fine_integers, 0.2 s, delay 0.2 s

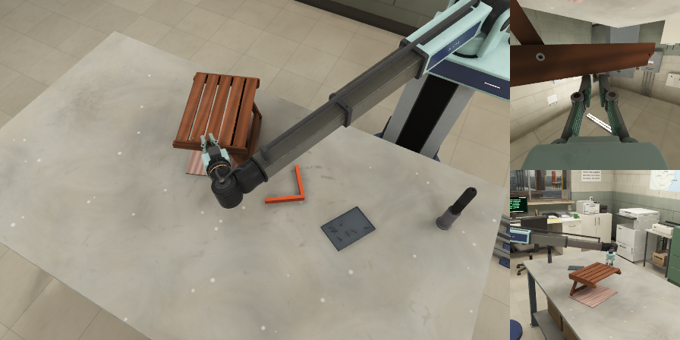R 800 -556 212, -64 -73 -23, 75 -66 -1, 12. Base. Camera 1379 -60 1177, -48 -27 -83, -50 87 0
80032,-55620,21179,19424,8866,-15401,1217,0,0,0

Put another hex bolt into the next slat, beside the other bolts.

80079,-51320,23069,20931,6564,-12857,1220,0,-22,0
